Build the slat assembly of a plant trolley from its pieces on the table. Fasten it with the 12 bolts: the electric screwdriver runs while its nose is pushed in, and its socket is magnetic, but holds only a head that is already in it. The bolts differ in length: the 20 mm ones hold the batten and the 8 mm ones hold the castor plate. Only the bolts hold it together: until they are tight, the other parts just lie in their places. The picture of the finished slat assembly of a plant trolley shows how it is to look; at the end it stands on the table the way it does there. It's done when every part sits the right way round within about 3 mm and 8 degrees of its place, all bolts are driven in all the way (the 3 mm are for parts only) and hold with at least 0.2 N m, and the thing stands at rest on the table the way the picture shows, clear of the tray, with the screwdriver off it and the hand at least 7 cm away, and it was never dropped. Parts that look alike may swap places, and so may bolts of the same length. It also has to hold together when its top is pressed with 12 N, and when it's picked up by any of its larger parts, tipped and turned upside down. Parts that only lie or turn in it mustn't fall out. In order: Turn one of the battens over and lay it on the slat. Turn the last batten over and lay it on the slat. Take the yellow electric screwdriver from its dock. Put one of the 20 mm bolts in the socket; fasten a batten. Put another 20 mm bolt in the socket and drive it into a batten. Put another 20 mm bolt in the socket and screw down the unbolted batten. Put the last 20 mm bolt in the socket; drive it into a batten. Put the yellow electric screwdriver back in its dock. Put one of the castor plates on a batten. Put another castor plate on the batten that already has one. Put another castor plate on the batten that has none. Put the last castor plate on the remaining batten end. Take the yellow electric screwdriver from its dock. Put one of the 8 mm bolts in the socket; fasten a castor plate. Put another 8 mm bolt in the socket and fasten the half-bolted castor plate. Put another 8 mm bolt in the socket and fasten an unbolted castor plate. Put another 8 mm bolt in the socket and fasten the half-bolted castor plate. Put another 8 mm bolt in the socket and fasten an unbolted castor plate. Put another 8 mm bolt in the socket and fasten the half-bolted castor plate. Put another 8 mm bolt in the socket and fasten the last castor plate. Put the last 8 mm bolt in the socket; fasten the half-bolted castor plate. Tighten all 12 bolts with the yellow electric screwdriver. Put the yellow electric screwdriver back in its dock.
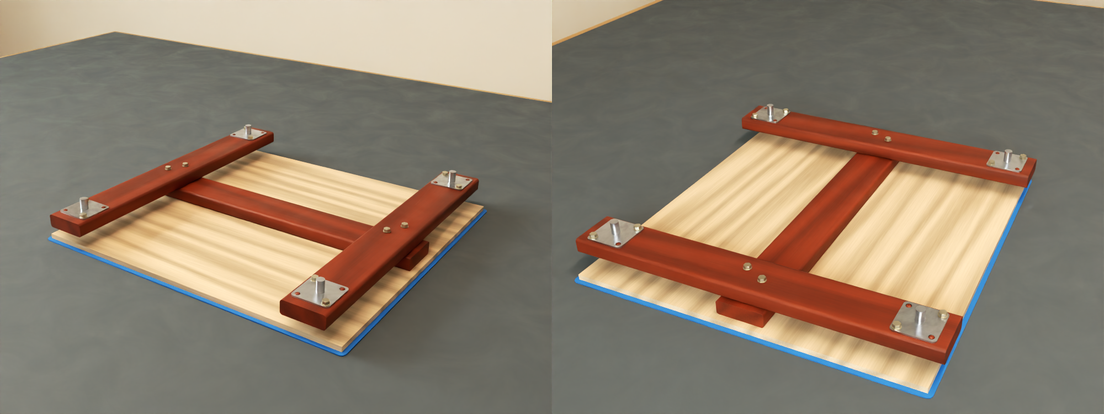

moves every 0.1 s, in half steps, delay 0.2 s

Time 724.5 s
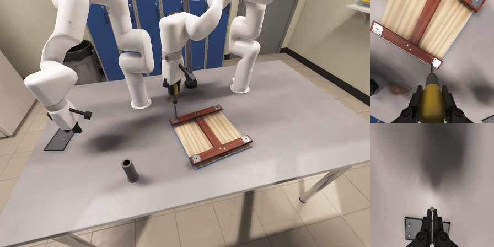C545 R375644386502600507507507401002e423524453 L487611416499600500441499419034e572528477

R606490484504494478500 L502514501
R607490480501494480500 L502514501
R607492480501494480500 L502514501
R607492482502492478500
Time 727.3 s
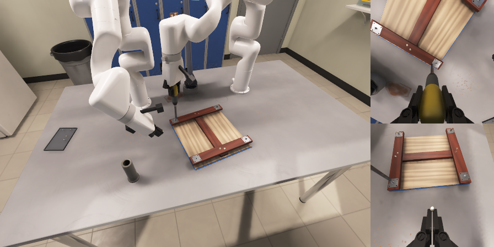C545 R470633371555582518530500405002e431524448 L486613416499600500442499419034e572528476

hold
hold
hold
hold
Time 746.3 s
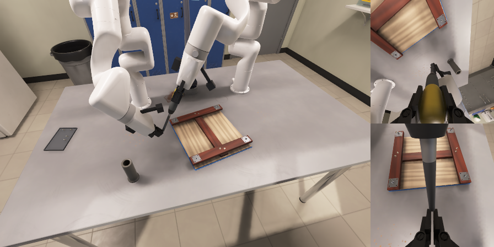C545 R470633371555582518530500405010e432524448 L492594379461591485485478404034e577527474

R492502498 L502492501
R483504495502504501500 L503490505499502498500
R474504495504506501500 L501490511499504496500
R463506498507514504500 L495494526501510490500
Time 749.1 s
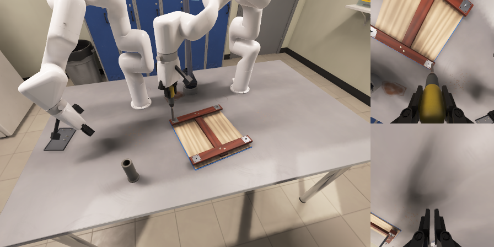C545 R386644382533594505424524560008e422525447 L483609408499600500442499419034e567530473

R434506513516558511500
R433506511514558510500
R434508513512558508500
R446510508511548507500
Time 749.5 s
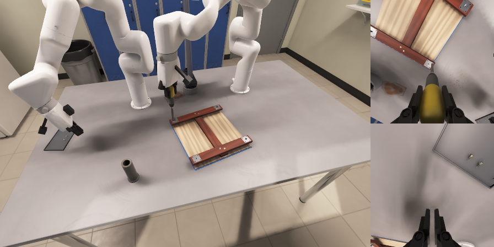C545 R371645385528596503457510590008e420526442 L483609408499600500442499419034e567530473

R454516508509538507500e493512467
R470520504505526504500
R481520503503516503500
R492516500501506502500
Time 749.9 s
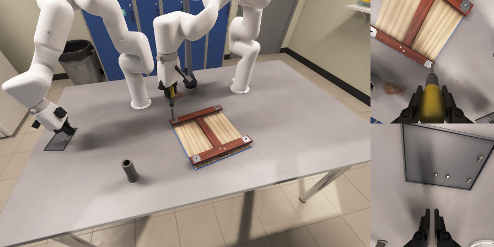C545 R359649387525597502489501599008e417528436 L483609408499600500442499419034e567530473

R500512500500502500500
R502508501
hold
hold
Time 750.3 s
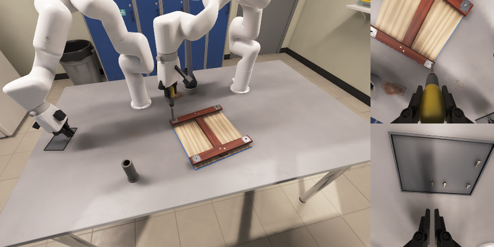C545 R358652387525597501494500600008e416530432 L483609408499600500442499419034e567530473

hold
hold
hold
hold
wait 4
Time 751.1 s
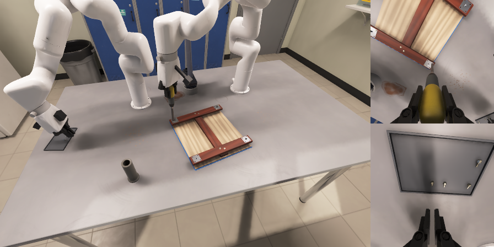C545 R358652387524597501494500600008e416530432 L483609408499600500442499419034e567530473

hold
hold
hold
hold
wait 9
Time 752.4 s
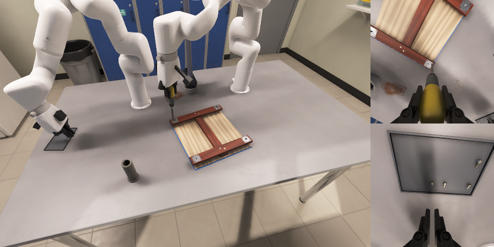C545 R358652387524597501494500600008e416530432 L483609408499600500442499419034e567530473

hold
hold
hold
hold
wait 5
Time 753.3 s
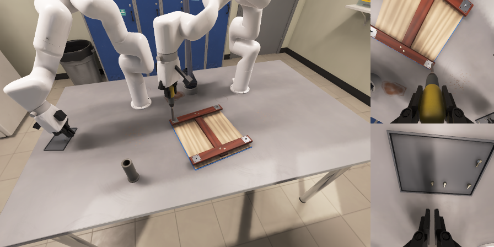C545 R358652387524597501494500600008e416530432 L483609408499600500442499419034e567530473

hold
hold
hold
hold
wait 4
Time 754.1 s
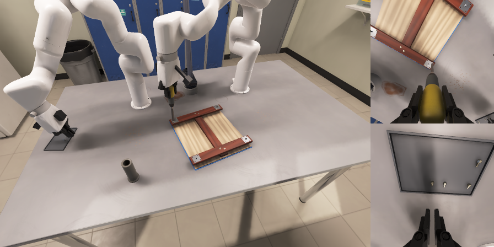C545 R358652387524597501494500600008e416530432 L483609408499600500442499419034e567530473

hold
hold
hold
hold
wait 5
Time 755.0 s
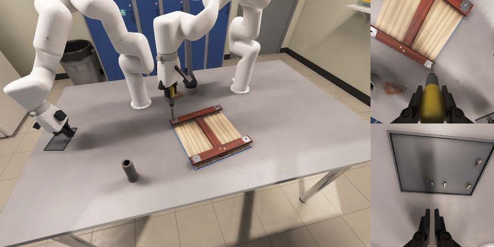C545 R358652387524597501494500600008e416530432 L483609408499600500442499419034e567530473

hold
hold
hold
hold
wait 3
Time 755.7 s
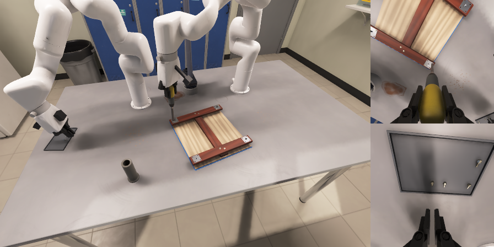C545 R358652387524597501494500600008e416530432 L483609408499600500442499419034e567530473

hold
hold
hold
hold
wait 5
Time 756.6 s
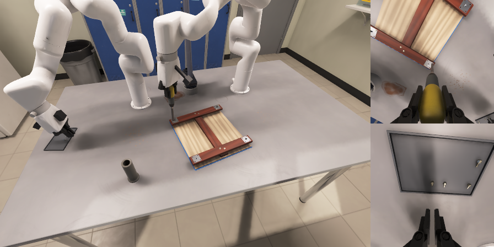C545 R358652387524597501494500600008e416530432 L483609408499600500442499419034e567530473

hold
hold
hold
hold
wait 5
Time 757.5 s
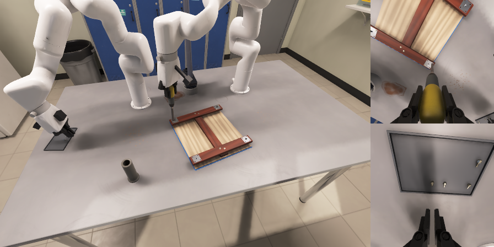C545 R358652387524597501494500600008e416530432 L483609408499600500442499419034e567530473

hold
hold
hold
hold
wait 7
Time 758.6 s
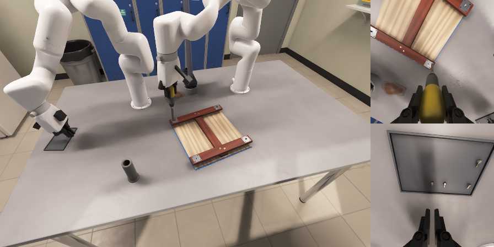C545 R358652387524597501494500600008e416530432 L483609408499600500442499419034e567530473

hold
hold
hold
hold
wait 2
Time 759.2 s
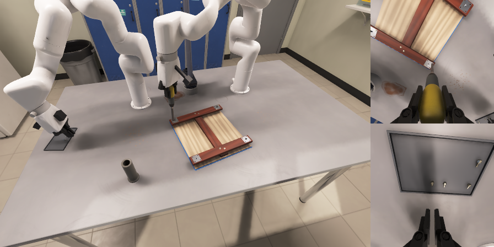C545 R358652387524597501494500600008e416530432 L483609408499600500442499419034e567530473

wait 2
R498500499
R492504498 L500500500
R486510498
R476516497 L502502501
R468518497 L500502500
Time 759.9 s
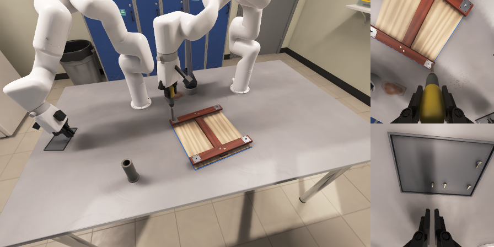C545 R357652387524597501494500600008e416530431 L483609408499600500442499419034e567530473

R469518498 L500504500
R476516497 L498504499
R488512499 L500504500
R495512503 L500502500
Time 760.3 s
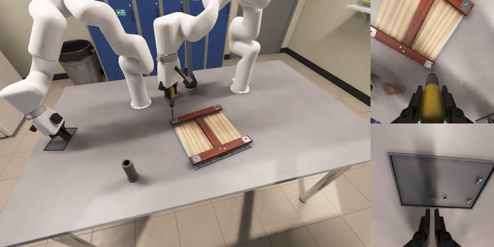C545 R351656387525597501494500600008e412533426 L483610408499600500442499419034e567531473

R499508502
R500508500
R498506499
hold
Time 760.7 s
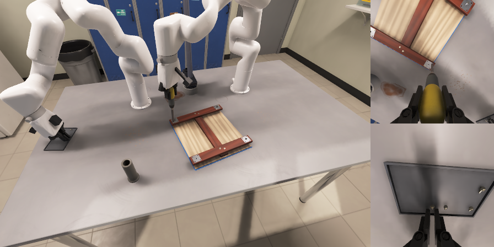C545 R350658387525597501494500600008e411535424 L483611408499600500442499419034e567531473

hold
R500502500
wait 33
R498502501
hold
hold
R498502501500500500492
hold
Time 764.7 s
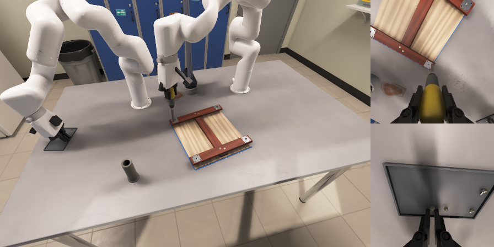C545 R349659386525597501494500600008e411535423 L483611408499600500442499419034e567531473

hold
R500502500
hold
hold
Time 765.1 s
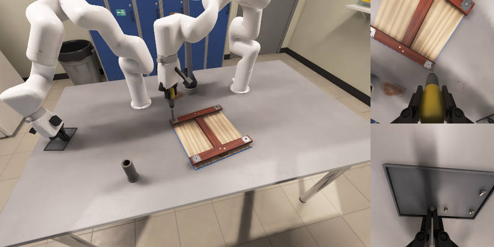C545 R349659387525597501494500600003e411535423 L483611408499600500442499419034e567531473

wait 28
R500498500 L500500500
R500492500 L500502500
R500482500 L500504500
R504470501500498500500 L499502502
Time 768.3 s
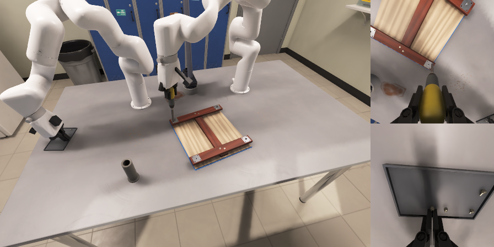C545 R349659387525597501494500600002e411535423 L483611408499600500442499419034e567531473

R508462500498492499500
R519462497496484499500 L498500501
R533464494495474496500 L498500499
R548472492493462494500 L499500498
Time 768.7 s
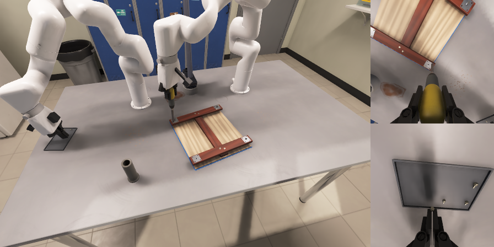C545 R350653387524597501491501600002e412533427 L483611408500600499442499419034e567531473

R561480490489450493500 L501500496
R572490489488444491500 L503500497
R570492488486444492500 L504500499
R572492487486442492500 L504500501
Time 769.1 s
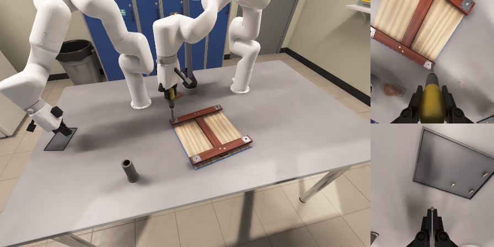C545 R360647385527596502464508593002e416529435 L483611408500600500442500419034e566531472

R572492487484442489500
R570490488484442489500 L502502501
R569490490482442489500 L500502500
R572490489482444489500 L500506500
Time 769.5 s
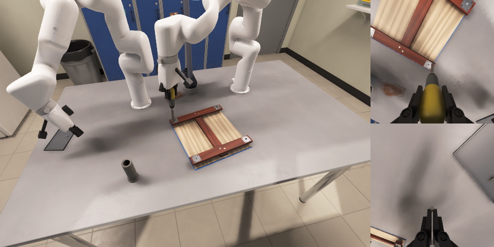C545 R376645382532595505429520568002e419526441 L483611408499600500442499419034e567531473

R572488489482444489500 L499510502
R574488487480442488500 L501514502
R572490487480444488500 L501516502
R572492489480446488500
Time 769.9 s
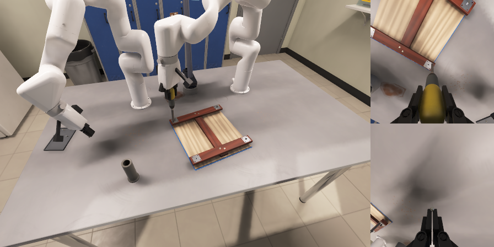C545 R391643380537593507410533528002e422525446 L483612408499600500442500419034e567531472

R574492487478444488500 L502514501
R575492490478444488500
R574490489477446487500 L502514501
R574492489477446485500
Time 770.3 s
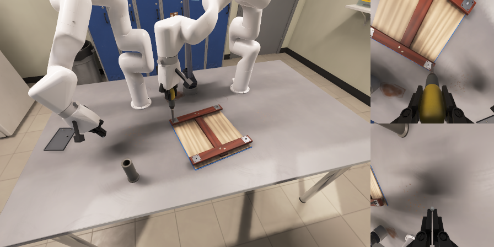C545 R408641378541591510411542483002e424524449 L483612408499600500442499419034e567531472

R574494489477446485500 L501514502
R572492489477446487500
R576490488475444487500 L501514502
R572490489475448487500
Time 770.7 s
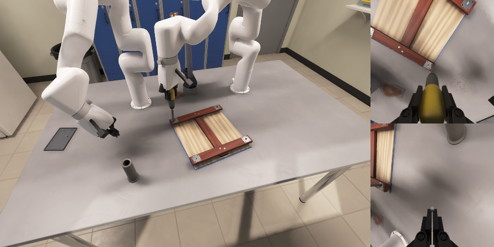C545 R423639375545588512431543442002e426524450 L483612408499600500442499419034e567531472

R572492489473448484500
R572492487473448484500
R572492487473448484500 L502514501
R570490488473450484500
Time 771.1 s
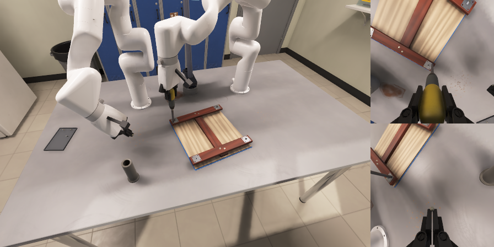C545 R440637373549586514466534412002e428524450 L483613408499600500442499419034e567531472

R571490492471450484500
R568490494473454486500 L501514502
R564492495477462487500
R554494498484474489500
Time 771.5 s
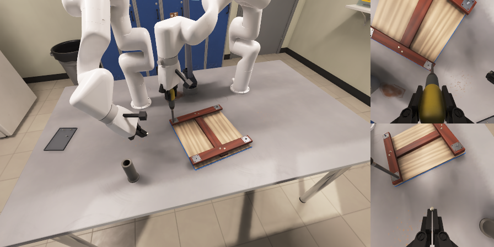C545 R455635371553583516506516401002e430524448 L483613408499600500442499419034e567531472

R543496501489484493500
R532498503495490496500
R522498504498496499500 L502514501
R514498502
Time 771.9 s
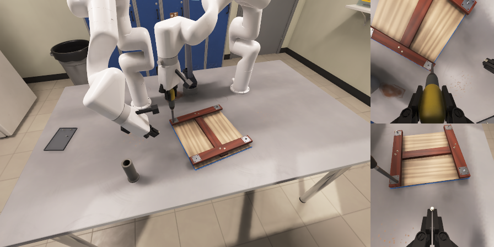C545 R467633371555582517528501404002e431524448 L483613408499600500442499419034e567531472

hold
R500500500
R500500500
hold
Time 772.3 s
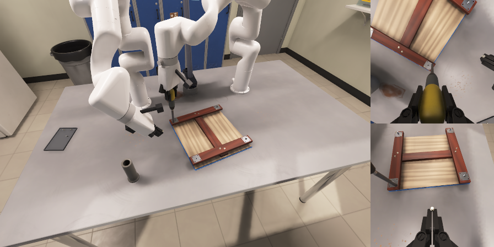C545 R470633371555582518530500405002e432524448 L483613408499600500442499419034e567531472

hold
hold
hold
hold
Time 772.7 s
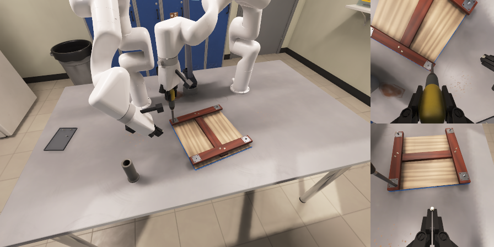C545 R470633371555582517530500405002e432524448 L483613408499600500443499418034e567531472

hold
hold
hold
hold
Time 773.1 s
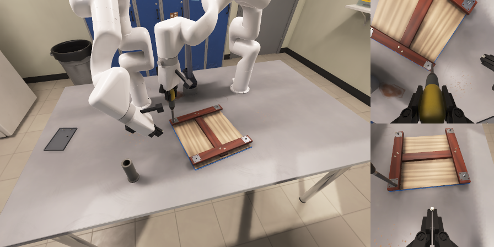C545 R470633371555582517530500405002e432524448 L483613408499600500442499419034e567531472

hold
hold
hold
hold
